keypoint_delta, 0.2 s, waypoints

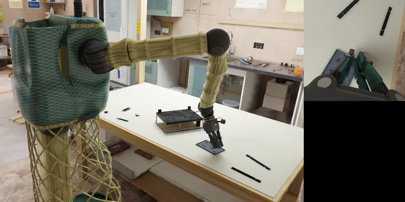R 410 744 1372, 35 90 -28, -63 0 -78, 13. Base. Camera 800, 1 34 94, 100 -4 0

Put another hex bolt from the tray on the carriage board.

R499504500502498499503498499 B500500500
